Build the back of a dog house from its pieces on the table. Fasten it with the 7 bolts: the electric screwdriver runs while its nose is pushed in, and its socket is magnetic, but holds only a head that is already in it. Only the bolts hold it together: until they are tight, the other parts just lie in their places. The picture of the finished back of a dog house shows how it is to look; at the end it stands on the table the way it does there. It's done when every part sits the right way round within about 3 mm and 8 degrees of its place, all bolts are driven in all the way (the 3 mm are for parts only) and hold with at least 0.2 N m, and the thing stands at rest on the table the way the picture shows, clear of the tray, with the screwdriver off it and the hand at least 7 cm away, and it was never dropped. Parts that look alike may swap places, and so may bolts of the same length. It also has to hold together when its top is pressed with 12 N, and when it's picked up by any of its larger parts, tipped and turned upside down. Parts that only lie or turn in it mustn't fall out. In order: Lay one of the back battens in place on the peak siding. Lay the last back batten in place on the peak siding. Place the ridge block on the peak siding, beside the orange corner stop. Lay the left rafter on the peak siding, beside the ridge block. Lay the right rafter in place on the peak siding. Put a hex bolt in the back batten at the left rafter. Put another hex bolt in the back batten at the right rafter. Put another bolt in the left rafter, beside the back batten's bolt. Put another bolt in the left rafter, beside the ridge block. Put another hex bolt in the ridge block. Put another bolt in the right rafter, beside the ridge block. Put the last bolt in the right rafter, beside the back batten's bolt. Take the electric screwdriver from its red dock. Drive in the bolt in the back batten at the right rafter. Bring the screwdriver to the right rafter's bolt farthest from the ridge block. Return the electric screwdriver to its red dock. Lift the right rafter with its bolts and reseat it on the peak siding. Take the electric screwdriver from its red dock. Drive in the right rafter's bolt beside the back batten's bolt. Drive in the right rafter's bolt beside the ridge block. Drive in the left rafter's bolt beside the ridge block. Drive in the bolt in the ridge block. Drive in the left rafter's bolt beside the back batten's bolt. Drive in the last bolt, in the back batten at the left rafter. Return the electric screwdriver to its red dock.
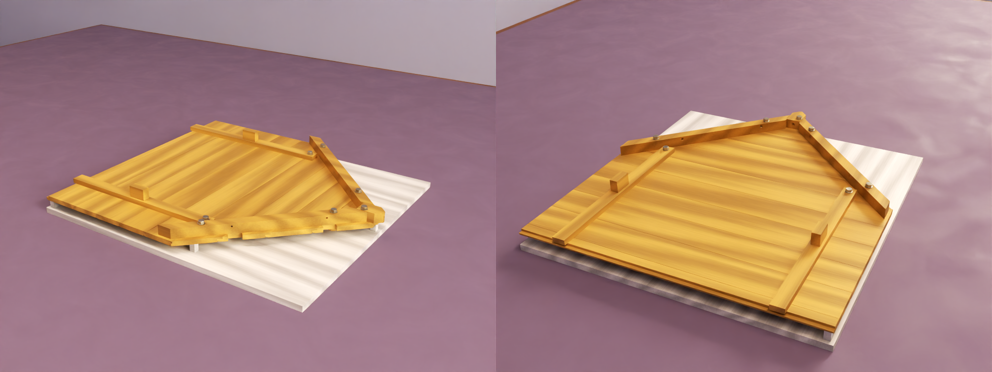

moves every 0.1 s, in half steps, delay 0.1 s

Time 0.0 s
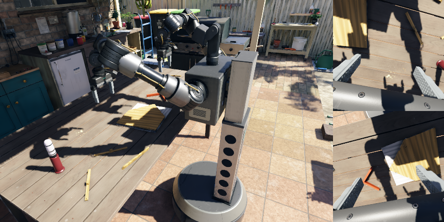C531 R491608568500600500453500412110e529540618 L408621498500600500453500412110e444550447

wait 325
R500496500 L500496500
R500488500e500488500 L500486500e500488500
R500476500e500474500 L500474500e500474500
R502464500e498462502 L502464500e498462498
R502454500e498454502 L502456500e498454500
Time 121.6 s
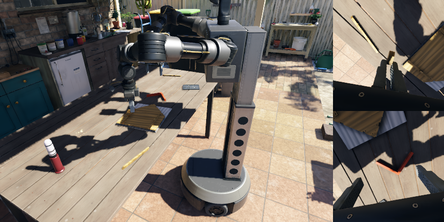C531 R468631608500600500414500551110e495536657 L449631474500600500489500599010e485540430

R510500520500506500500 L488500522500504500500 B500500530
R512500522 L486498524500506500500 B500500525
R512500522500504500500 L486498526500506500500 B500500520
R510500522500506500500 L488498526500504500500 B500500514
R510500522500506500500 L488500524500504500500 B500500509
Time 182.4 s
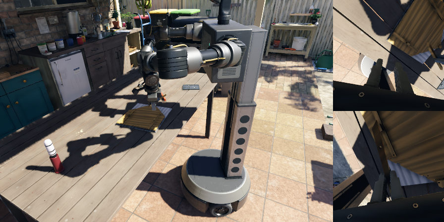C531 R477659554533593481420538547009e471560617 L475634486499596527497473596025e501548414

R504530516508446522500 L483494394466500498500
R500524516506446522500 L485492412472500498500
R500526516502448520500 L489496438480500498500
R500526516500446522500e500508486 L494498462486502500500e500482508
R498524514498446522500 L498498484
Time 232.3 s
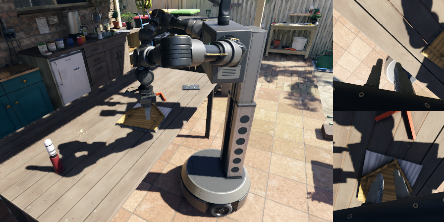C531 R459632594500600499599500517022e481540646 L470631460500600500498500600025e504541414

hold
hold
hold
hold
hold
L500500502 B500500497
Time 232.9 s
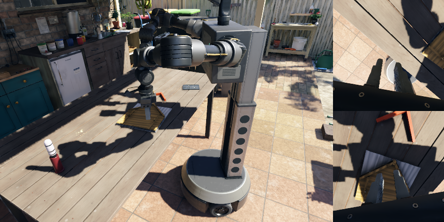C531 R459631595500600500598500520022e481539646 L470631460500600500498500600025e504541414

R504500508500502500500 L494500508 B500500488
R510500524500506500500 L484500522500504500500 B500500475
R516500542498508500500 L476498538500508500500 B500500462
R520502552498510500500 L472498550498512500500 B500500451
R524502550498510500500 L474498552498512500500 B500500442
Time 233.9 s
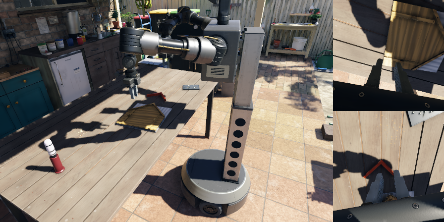C531 R495631646500600500597500474022e529540685 L444631520501600500542500591025e461540461

B500500425
R498498498 L500498496 B500500430
R490498490502498500500 L500498482502498500500 B500500436
R480498486500496498500 L498500474502494500500 B500500445
R472500482500494498500e468492484 L496502466502492500500 B500500454
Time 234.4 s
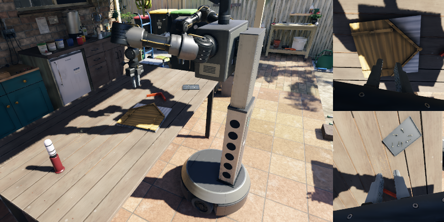C531 R524631666500600500586500449022e570540695 L443631558501600500565500576025e443540499

R466500482500492500500 L494500460500492500500 B500500464
R460500480502490500500 L494500452500492500500e500494458 B500500476
R456498478500490500500 L494500446500490500500 B500500489
R454498476500490500500 L494500444500488500500
R460500478500490500500 L494502450500490500500
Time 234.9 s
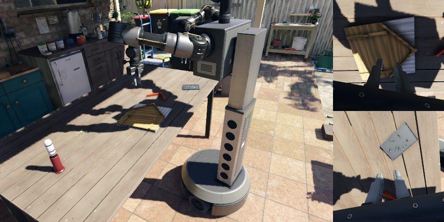C531 R526632667500600500585500448022e577539692 L443631561500600500566500575025e438540505

R472498484 L496500468500494500500
R488500494 L500500486
R496500500500498502500 L502498496
L502498500
R500500500500500500500
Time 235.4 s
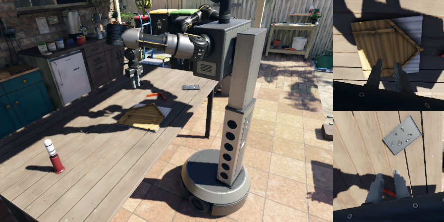C531 R521631664500600500588500452022e571539689 L442631554500600500563500578025e438541497

R500500498
hold
hold
hold
hold
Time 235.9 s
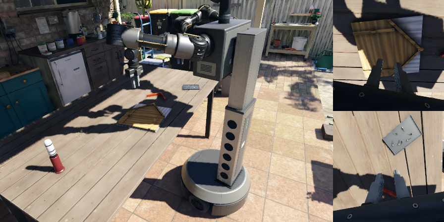C531 R521631664500600500588500452022e571539689 L442631554500600500563500578025e438541497

hold
hold
hold
hold
hold
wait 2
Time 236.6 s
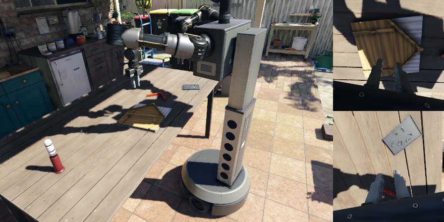C531 R521631664500600500588500452022e571539689 L442631554500600500563500578025e438541498

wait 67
R502500500500502500500
R506508502498510502500
R512516502496520502487
R520530498494534504500
R526542496494546506500
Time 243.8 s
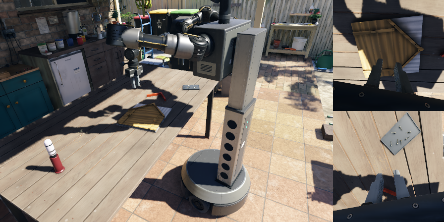C531 R522634664499600498582500443017e573541691 L442631554500600500563500578025e438541497

R534550496494554506500
R538552496494556508500
R540552500494558510500
R536550502494558510500e550542520
R532550504496558510500
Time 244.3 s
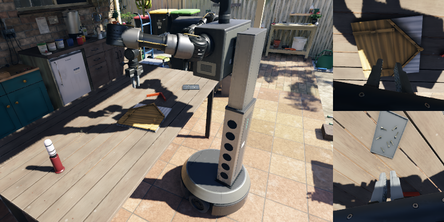C531 R532647664490599495545500411008e584553697 L442631554500600500563500578025e438541497

R530550504498558510500
R534552502498558510500
R534548502498556512500
R536550502500558512500e532542504
R536552502502558510500
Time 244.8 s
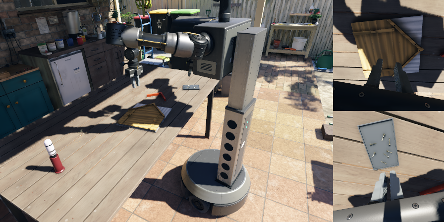C531 R540660665479598501493500400008e595565700 L442631554500600500563500578025e438540498

R534552504502558510500
R532554504504556510500
R530562504504548508500
R526564502504538508500
R516554502502524504500
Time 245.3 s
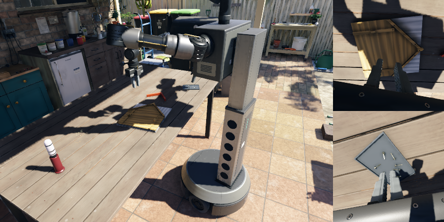C531 R548675665475596515448500415008e599577699 L442631554500600500563500578025e438541497

R508538502502510502500
R500520502
hold
R500500500
hold
hold
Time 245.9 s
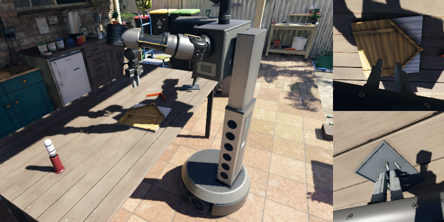C531 R550682666475595518442500419008e600585698 L442631554500600500563500578025e438541497

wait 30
R500502500
R498506498498498500500
R498512498498496500500e498500498
R498514498
R498514498
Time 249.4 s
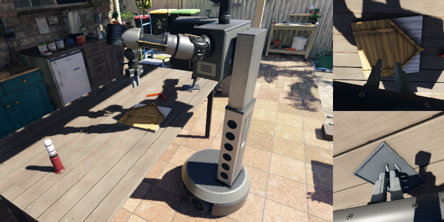C531 R550684666475595517443500418008e600585698 L442631554500600500563500578025e438541497

R500512498
R500506500
hold
hold
R500500500500500500492
hold
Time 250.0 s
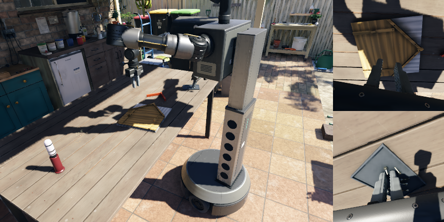C531 R549686665475595517443500418008e600586698 L442631554500600500563500578025e438541497

hold
hold
hold
hold
hold
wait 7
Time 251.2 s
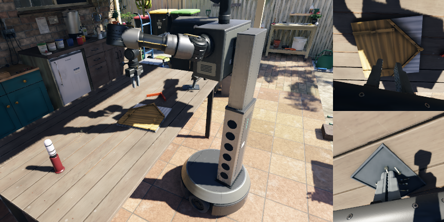C531 R549686665475595517443500418002e600586698 L442631554500600500563500578025e438541497

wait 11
R500496500 L502500500500498500500
R502480500500498500500 L512502506498490498500
R500462496500492498500 L524506512496480494488
R494452490498474494500 L538512524494468492500
R488452480494452488500 L548516534494458488500
R482464472494428482500 L560518539494450486500
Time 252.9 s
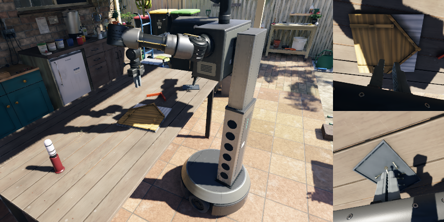C531 R549679664475596515450500413002e600582699 L447632557504600498551500586013e438542502

R478478468496410480500e452466498 L566518539494446484500
R478486468498404478500 L566516539496444482500e498520532
R480486468502404476500 L564516541498444482500
R480486470506404476500 L564518547500444482500
R478488472510404478500 L566522547502444482500
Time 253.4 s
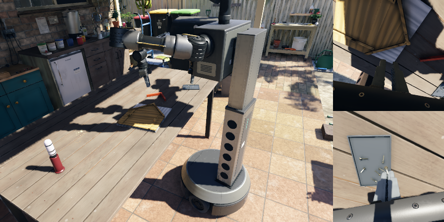C531 R544673657489599498525500403002e587573697 L463637567519598499506500600013e437547512

R476486474514402482500e396474457 L564520549504444482500
R474484474518402484500 L564520549506444482500
R474482474520402488500 L562520547508444482500
R472482474522402492500 L562522547508444484500
R470484476522402496500e419478441 L562522551510444486500
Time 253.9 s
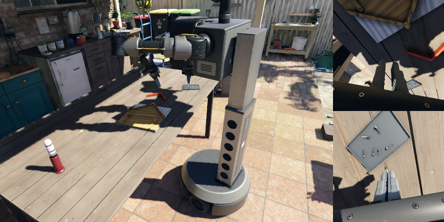C531 R538669650504600509591500458002e561567687 L480642580531594515457500590013e436558515

R468486480524404498500 L562520553512444486500e504550512
R466488476524404502500 L562518551514442486500
R460488470522404508500 L560514549516444488500
R462494466520402512500 L562520547516444490500
R460490466518404514500 L558518551516446492500
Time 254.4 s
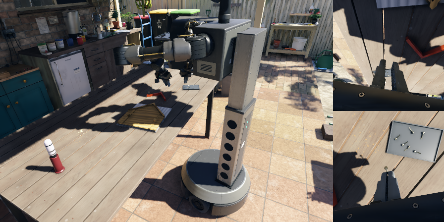C531 R529666643487595527590500544002e544563673 L496648593528587540418500557013e438572519

R466494468514410516500 L548524548512456496500e521550560
R470496468510416518500 L538530546510466498500
R474498470506426516500 L524528534506480498500
R476498472502434516500e601546579 L512520522504490498500
R478496472500440514500 L502514514
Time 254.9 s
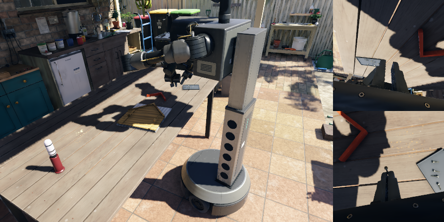C531 R520664635456589515532499595002e550569678 L507654604515582556403500525013e443586532

R480494472500442514500 L500512510
R480492474498440516500
R482494474494438518500
R482492472492432518500e588526531
R478490464490420520500
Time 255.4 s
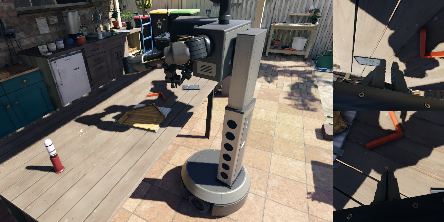C531 R515664627445583488478500598002e576581692 L507657607514581557403500524013e444588533

R474490456486408520500
R476492454482404518500e482488496
R480494456480406514500 L500500500
R486498460482418510500
R490504464484436506500
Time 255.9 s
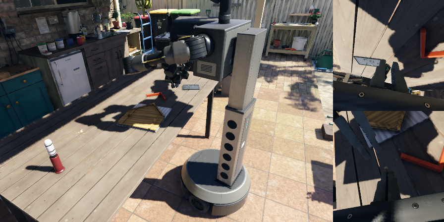C531 R510662617462570440415500553002e577581693 L507657607514581557403500524013e444588533

R492512468490462502500
R494518472496484500500
R498512484
hold
hold
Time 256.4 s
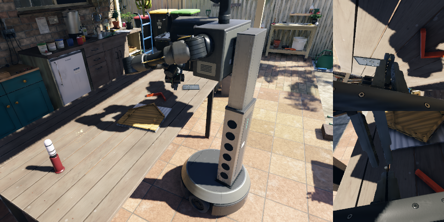C531 R508665609482564425403501524002e566583687 L507657606514581557403500524013e444589533

hold
hold
hold
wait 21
L500502500
L500508502502500500500
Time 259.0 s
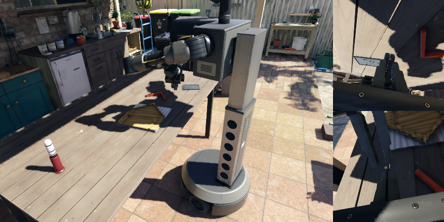C531 R508665609482564426403501524002e566582687 L508657606514581557403500524013e444589533

L500512504504500498500
L500514504
L500512506
L500510506
L502508506
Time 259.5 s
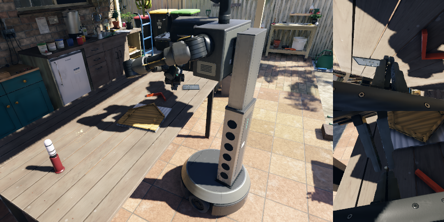C531 R508665609482564426403501524002e566582687 L507660608515580558403501524013e445592531

hold
hold
L498500500500498500487
hold
hold
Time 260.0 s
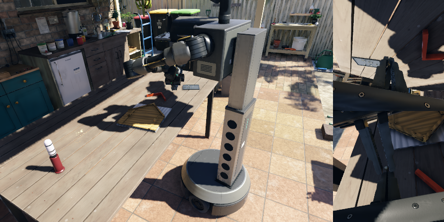C531 R508665609482564426403501524002e566582687 L507661608515580558403501523007e445593531

hold
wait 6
R500500498500500500514
R500500498500500500507
hold
hold
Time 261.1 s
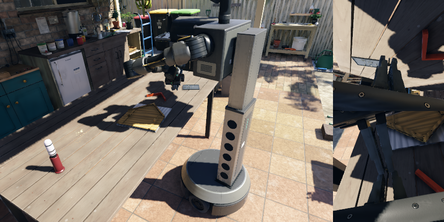C531 R508665609482564426403501524016e566583687 L507661608515580558403501523006e445593531

hold
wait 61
R502492510 L498494492500502500500
R506482524502502500500 L492484482498506500500
R512480540506516498500 L482486460496512502500
R518488550514536496500 L471502436492520504500e477472438
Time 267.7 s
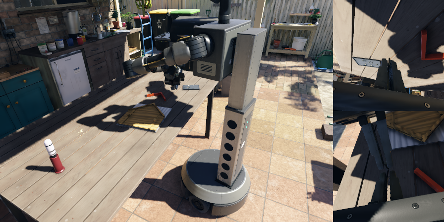C531 R508663612482565426403501525007e567581688 L507659607516580558403501525006e444592530

R521498558520556490500 L463514418490526504500
R523508560524570486500 L457516412488530504500
R527516560524578482500e546492518 L457518406488532506500
R531518562522580478500 L457518404488532506500
R531514562520580474500 L457518402490532508500
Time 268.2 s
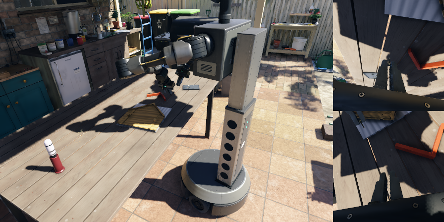C531 R514664626458579455428501569007e583578695 L497662586524585546412500547006e439585509

R533514560516580470500 L451518402490532508500
R535512558512580470500e444466486 L451518400490532508500e501470424
R539514556508580468500 L455516402490532510500
R543514556502580466500 L461520410492530510500
R545514556498582466500 L465528420494526508500
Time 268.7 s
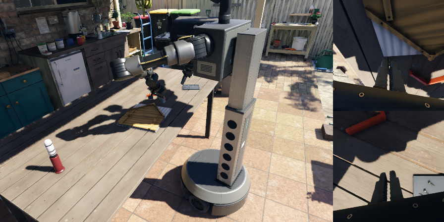C531 R523667642463593496492501600007e575571694 L485666560529591531429499570006e439579488

R548516554494582466500 L474536444494518506500
R548516550490580468500e490484496 L484538472
R546514546484580470500 L492528492498502502500
R548512544480580474500 L498514500
R546512542476580476500
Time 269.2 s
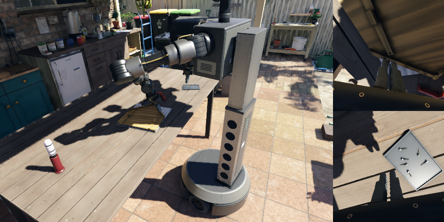C531 R535670655492600505561501579007e571567692 L479674548529593523439499579006e441579481

R542510540474580480500
R538512540472580486500
R540514540470580490500
R534520536472572496500e588520521
R524530530476560500500
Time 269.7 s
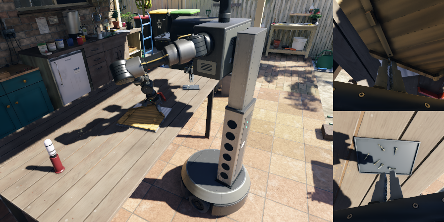C531 R546674666503598481598500518007e590571698 L479675548528593523439499579006e441579481

R512534518484540500500
R504534508492518500500
R500528500
hold
R500502500500500500500
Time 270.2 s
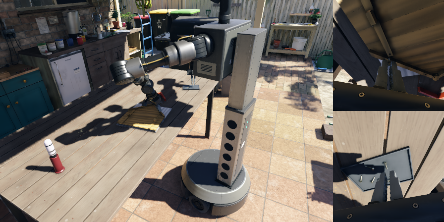C531 R549682670496595469599500487007e600577699 L479675548528593523439499579006e441580481

hold
hold
hold
hold
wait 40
L502506500
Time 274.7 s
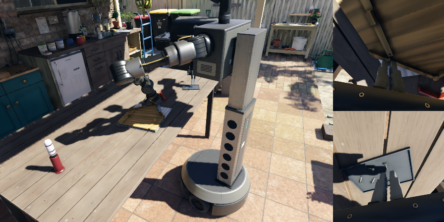C531 R549682670496595469599500487007e600577699 L479675548528593523439499579006e441580481

L502512500
L502514500
L500512500
L500510500
L500508500
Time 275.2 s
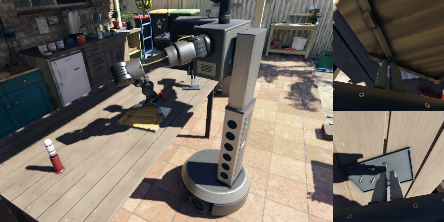C531 R549682670496595469599500487007e600577699 L479677548528593523439499579006e441582481

L500508500
L500508500
L500510500
L500510500
L500510500
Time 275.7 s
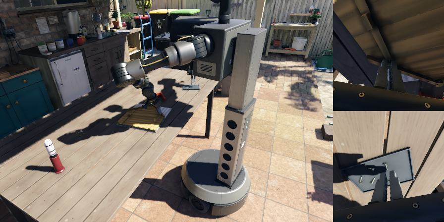C531 R549682670496595469599500487007e600577699 L479680548528593523439499579006e441583482

L500508500
L500500500
hold
hold
hold
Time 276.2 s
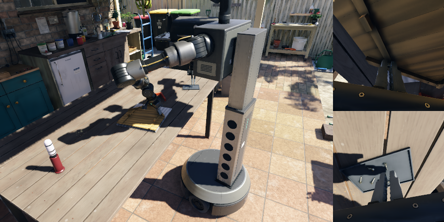C531 R549682670496595469599500487007e600577699 L479680548528593523439499579006e442584482

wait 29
R500506498 L500502500500504500500
R498512496502502500500 L500502500500508500500
R498518498 L500504498500510500500
R498518500500502500500 L500504498500512500500
R500514502 L500504496500512500500
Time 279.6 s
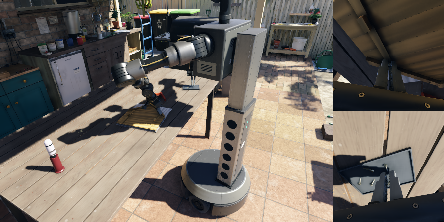C531 R549684669496595469599500486007e599579699 L479680548529593522443499582006e441584483

R500508502500500502493 L502504496500510502500
R500504500 L504504498500510502500
L504504500500512500500
L504504500498512498500
L502504500500512498500
